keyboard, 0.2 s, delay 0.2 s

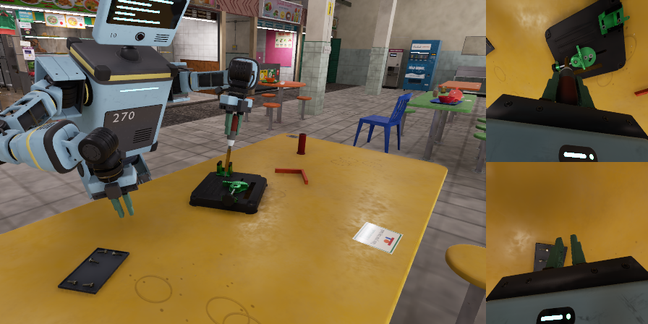R -312 425 728, 13 97 19, 95 -18 24, 15. L -32 269 1031, -13 98 -14, 74 19 65, 30. Base. Camera 529, 1 35 94, 100 -3 0

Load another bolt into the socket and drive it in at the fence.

R> a18 f17 s30 k6 q12 z6 L> d6 f16 w5 i2 q2 l2 x29
